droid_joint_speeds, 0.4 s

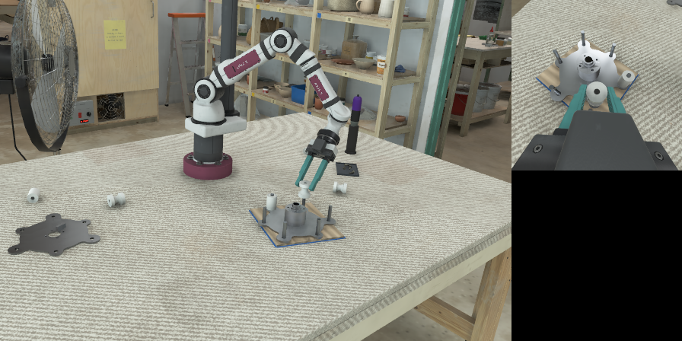R joints -30 48 95 -70 74 119, 418 56 851, 18 -68 -71, -97 -26 0, 35. Camera 1332 -920 1419, -70 60 -37, 63 77 6

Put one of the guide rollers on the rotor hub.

[0.00, 0.03, 0.00, 0.00, -0.02, 0.03, 0.67]
